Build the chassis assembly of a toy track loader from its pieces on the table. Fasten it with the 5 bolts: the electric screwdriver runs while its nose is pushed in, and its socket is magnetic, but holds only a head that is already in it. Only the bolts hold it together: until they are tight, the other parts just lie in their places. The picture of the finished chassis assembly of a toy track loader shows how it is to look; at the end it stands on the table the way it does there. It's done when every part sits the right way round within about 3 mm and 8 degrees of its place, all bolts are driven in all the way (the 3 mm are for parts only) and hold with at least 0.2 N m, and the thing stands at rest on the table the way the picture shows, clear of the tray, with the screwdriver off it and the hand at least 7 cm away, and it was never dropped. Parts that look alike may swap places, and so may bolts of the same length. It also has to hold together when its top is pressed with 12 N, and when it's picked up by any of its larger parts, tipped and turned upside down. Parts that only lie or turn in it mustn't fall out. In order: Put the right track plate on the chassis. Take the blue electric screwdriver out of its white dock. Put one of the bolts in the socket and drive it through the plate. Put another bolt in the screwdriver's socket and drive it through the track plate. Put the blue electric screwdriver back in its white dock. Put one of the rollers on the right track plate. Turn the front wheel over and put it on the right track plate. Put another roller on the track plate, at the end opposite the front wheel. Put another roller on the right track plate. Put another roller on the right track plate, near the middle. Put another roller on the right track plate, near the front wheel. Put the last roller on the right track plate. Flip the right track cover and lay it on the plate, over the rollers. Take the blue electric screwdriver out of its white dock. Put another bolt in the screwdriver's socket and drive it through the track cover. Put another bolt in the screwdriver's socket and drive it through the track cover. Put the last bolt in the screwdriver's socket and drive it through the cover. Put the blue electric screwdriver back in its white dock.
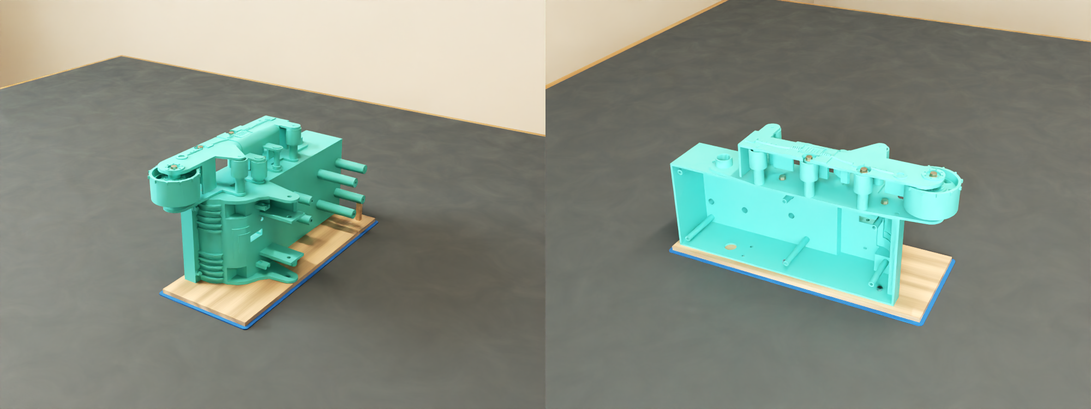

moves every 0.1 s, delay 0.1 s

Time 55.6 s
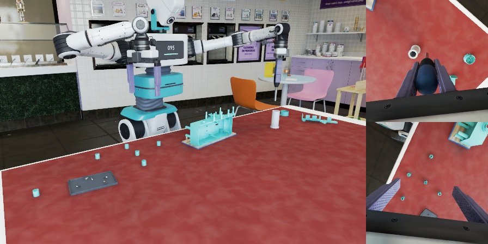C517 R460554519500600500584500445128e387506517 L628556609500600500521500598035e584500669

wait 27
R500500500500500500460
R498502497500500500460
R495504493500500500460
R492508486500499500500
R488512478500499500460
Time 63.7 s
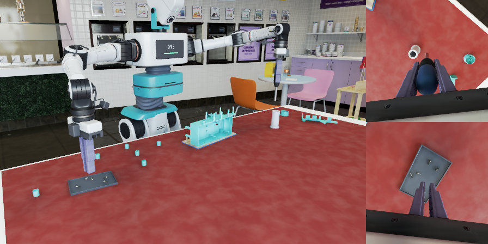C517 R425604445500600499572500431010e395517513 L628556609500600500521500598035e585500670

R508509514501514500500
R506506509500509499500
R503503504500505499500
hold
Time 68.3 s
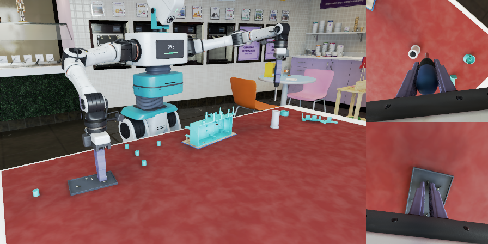C517 R430615453500600500554500416010e394520513 L628555609500600500521500598035e585500670

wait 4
R499500500500500500497
hold
hold
hold
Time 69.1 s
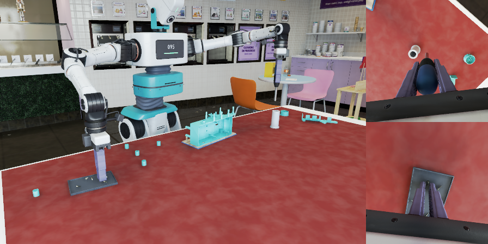C517 R430615453500600500554500416010e394520513 L628555609500600500521500598035e585500670

R500500500500500500497
hold
hold
hold
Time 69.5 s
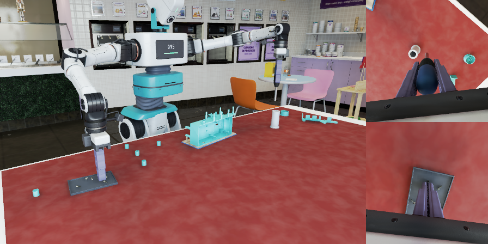C517 R430615453500600500554500416001e394520513 L628555609500600500521500598035e585500670

hold
R500500500500500500506
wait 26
R500499500 L497498499
R500497500 L492498498
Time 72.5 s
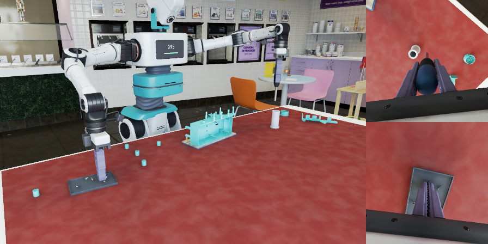C517 R430615453500600500554500416002e394520513 L628555609500600500521500598035e585500670

R501493501501499500500 L484496495
R503490504502498500500 L477494492500499500500
R507487511504497500500 L469493489
R512485519507496499500 L462492486500499501500
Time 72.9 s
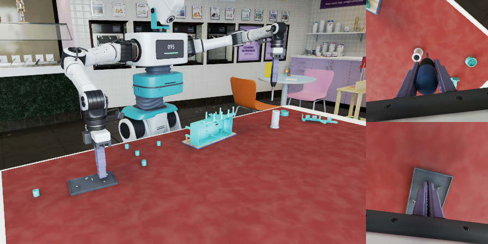C517 R431612454500600501555501416002e394519513 L621554606501600500521500598035e585499671

R518484528511494498500 L456491483500498501500
R524485536514491498500 L452490482500498501500
R529486541516489497500 L451490483
R530486545518489496500 L451489484500498501500
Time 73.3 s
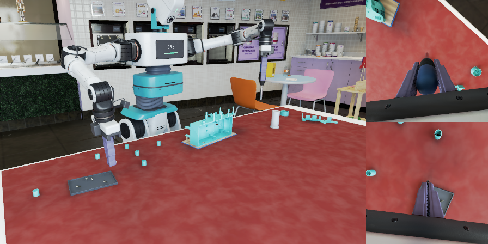C517 R438605466501599516563512423002e394518513 L603551599501600500518499598035e584498671

R531486547519489495500 L451490484e497489488
R532487547519489494500 L451491482500499501500
R532486548519490493500 L451491480500498500500
R532484548518490493500 L452491479
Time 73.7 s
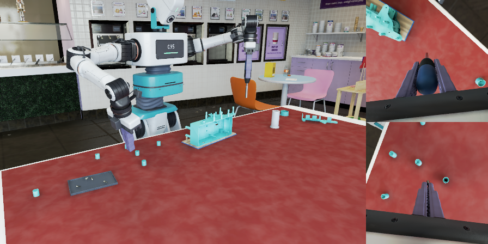C517 R452599486503591542576526440002e400519511 L581547592500600501516499599035e583494665

R532483547518490492500e516503495 L452490480499499501500
R532483546518491491500 L452490482499498501500e490488475
R532483544518492490500 L452490483500498501500
R531483544518492490500 L452490483
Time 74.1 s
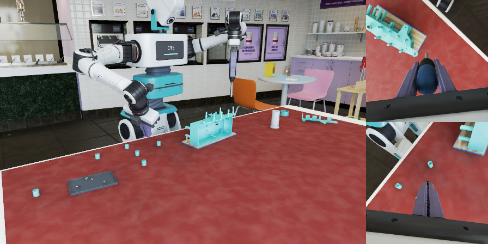C517 R464593505504578563586530458002e407520509 L562544584500600500513500599035e580490653

R531484544518493490500 L453492483500499500500
R531483544518493489500 L453491483499498500500
R530483544518494488500 L452491484499498501500
R530483544518495488500 L452490483500498501500e476486471
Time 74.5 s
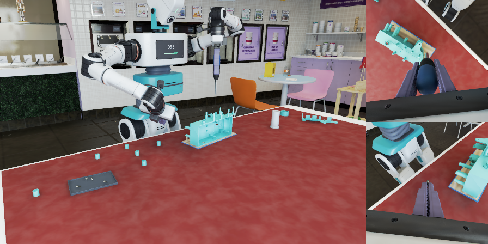C517 R480585527505554584595524479002e415525508 L539540575501600500511499599035e573484640

R530483543518496488500 L453491483
R530483542517497488500 L454492484500499500500
R528484540515498489500 L459495487499499500500
R523487537513498490500 L466499489499499501500
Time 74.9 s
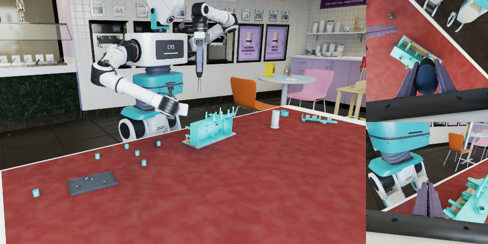C517 R491578544506531595599512490002e423533509 L520536568500600501509499600035e561479626

R518491530510499493500 L475502492499499501500
R513495523506500495500 L484504494
R507497516503500497500e504502501 L491504497
R503499510 L496504499
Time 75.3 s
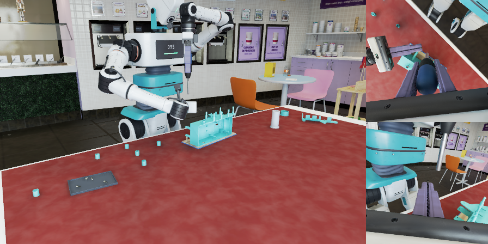C517 R501573561506512599600500494002e428539511 L506537563500600500507500600035e554478620

R501500505 L500503499
hold
R500500500 L500499500
hold
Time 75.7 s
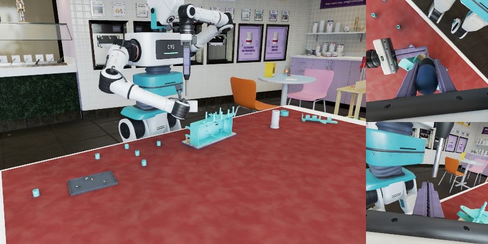C517 R502573564506511599600499494002e429539511 L505539563500600500507500600035e554479619

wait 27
L498500501
L495502501
L493504501500500499500
L493504501
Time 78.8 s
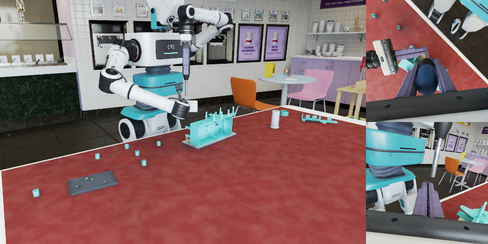C517 R502573564506511599600499494002e429539511 L504539563500600500507500600035e554479619

L495503501
L499502501
L500502500
L500503500
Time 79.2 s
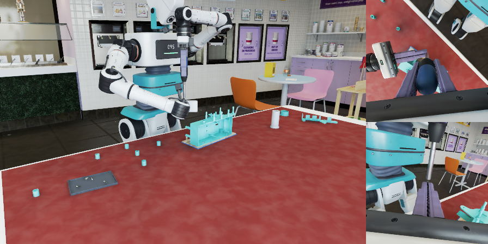C517 R502573564506511599600499494002e429539511 L502541563501600500507500600035e553479618

L500503500
L500502500
R500499500501500500500 L500503500
R500498500 L500505500
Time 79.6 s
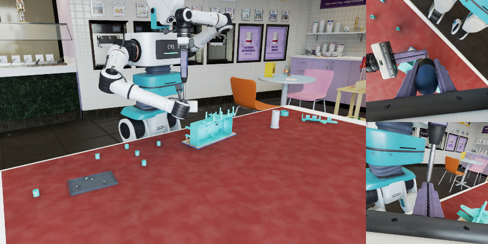C517 R502573564506512599600499494002e429539511 L502542563500600500507500600035e553480618

L500505501
L500505501
L501506501
L501506501
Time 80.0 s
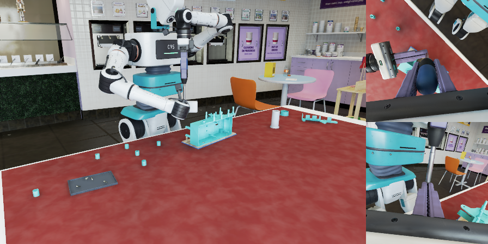C517 R502573564506512599600500494002e429539511 L502543563501600500507500600035e553480618

hold
hold
hold
L500501500
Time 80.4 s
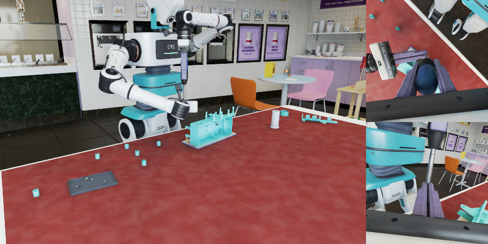C517 R502573563506512599600500494003e429539511 L502544563500600500506500600035e554481618

R500498501 L500500500
R500498501 L500499499
L501498499
L500498500
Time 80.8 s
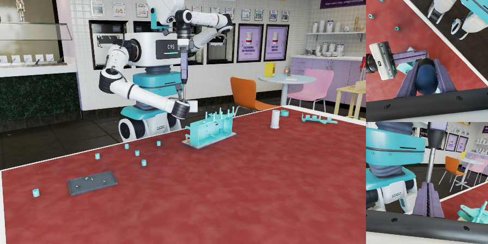C517 R502573564506512599600499494002e429539511 L502543563501600501507499600035e553480617

L500499500
hold
hold
hold
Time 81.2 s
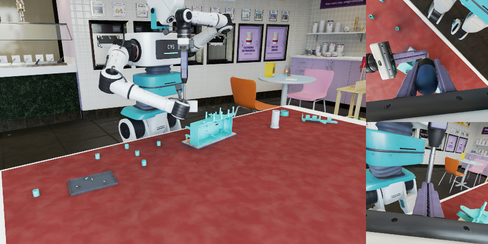C517 R502572564506511599600499494002e429539511 L502543563500600501507499600035e553480618

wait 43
R500500500500500500514
R500500500500500500510
hold
hold
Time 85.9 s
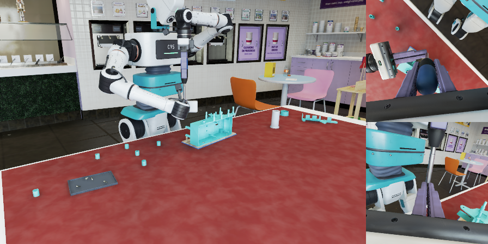C517 R502573564506511599600500494014e429539511 L502543563501600500507500600035e553480617

R500500499
R500499497 L500498500
R500499492499500500500 L500497500
R501500486498501500500 L500497500
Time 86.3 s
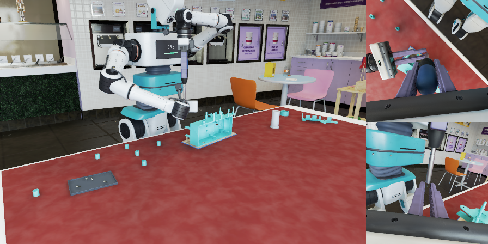C517 R502572563506511599600500494012e429539511 L502543563501600500507500600035e553480618

R504503479495502501500 L501496499
R509506472491504502500 L504495498
R513510467487506502500 L511497494
R516514463483507503500 L520499490
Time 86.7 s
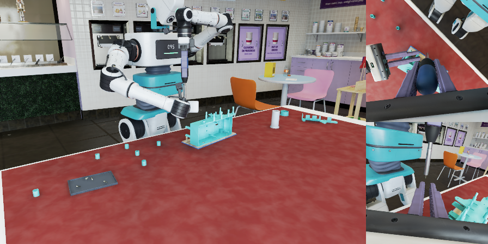C517 R504574554509519598600500491012e430537510 L503542563501600500507500600035e553480618

R517516464482508504497 L529501486
R517517470483508503500e505485497 L537502481e507505503
R515516477486507502500 L541506478
R511513483489505502500 L542510477
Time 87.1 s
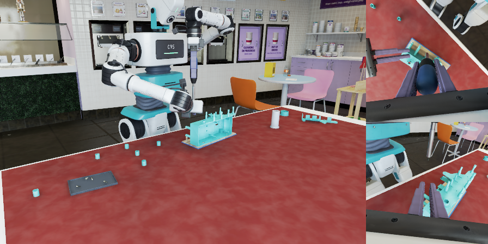C517 R511580539518543588598501479012e433531509 L515542557500600500507500600035e556482619

R507510490493503501500 L538515479
R503507497497502500497 L532520484499499499500
R501505501 L522523488
R500502501500500500497 L513523492
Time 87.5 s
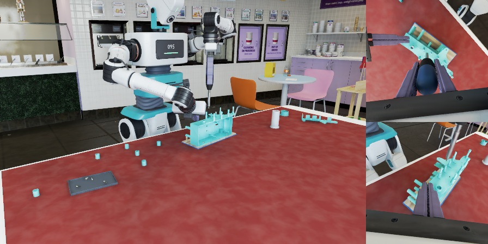C517 R515585534522553582597500474001e434529509 L532549548500600500506500600035e559488618

L507518495
L503512498
L500505500
hold
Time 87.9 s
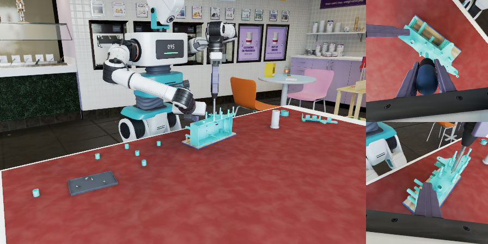C517 R515585534522553582597500474000e434530509 L536558546501600500506500600035e560493617

hold
L500499500
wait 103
L499500500
L499501500
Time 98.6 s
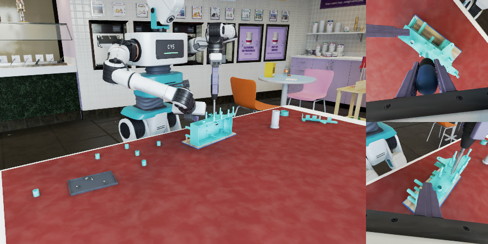C517 R515585534522553582597500474000e434530509 L536558546501600500506500600035e560493617

L499502500
L499502500
L500501500
L500501500
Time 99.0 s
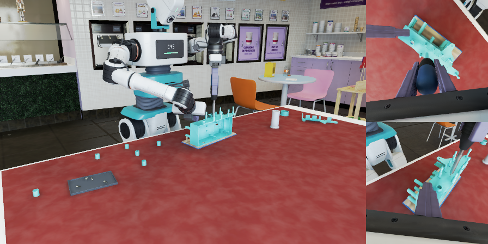C517 R515585534522553582597500474000e434530509 L536559546501600500506500600035e560494617

hold
L500500500
L500500500
L500501500
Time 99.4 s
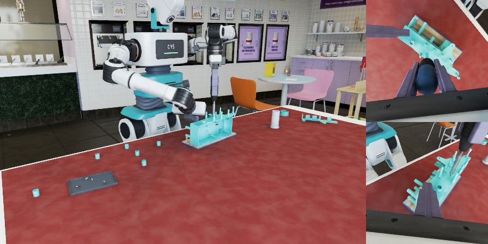C517 R515585534522553582597500474000e434530509 L536560545501600500506500600035e560494617

L500502500
L500502500
hold
hold
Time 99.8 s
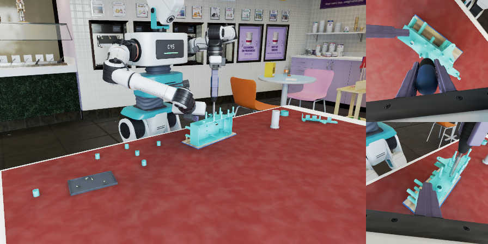C517 R515585534522553582597500474000e434530509 L536561545501600500506500600035e560495617

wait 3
R500503500 L500501500
R500506500 L500504500
R500507500 L500506500
R500506500 L500507500
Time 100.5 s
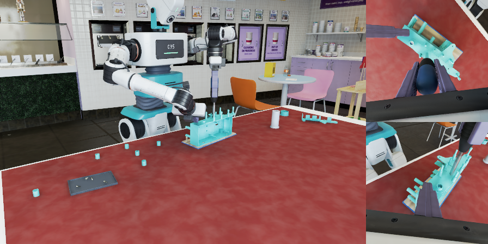C517 R515587534522553582597500474000e434530509 L536562545501600500506500600035e560495617

R500507500 L500507500
R500509500 L500506500
R499511500 L500507500
R499512499 L500508499
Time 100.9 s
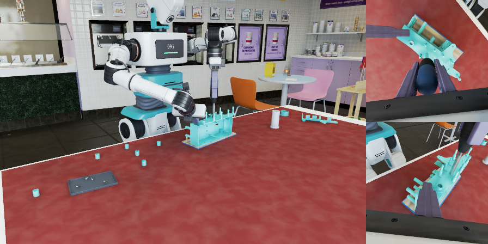C517 R515587534523552582597499474000e435531509 L536563546501600499506501600035e560495617

L501508499
L501509499
R498513499
L500509499
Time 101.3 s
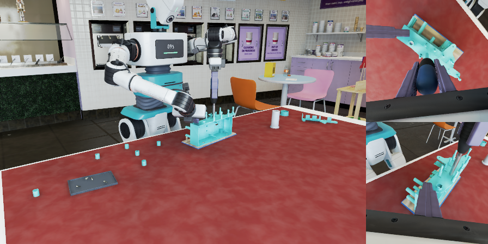C517 R515587534523551583597498474000e435532510 L536563546501600499506501600035e560496616

hold
R498512499 L500510499
hold
L501509499
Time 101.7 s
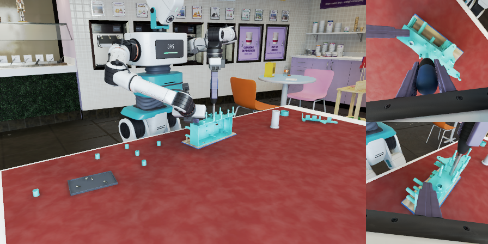C517 R515587534523551583597498474000e435532510 L536563546501600499506501600035e560496616

R498513499
hold
hold
L500509499
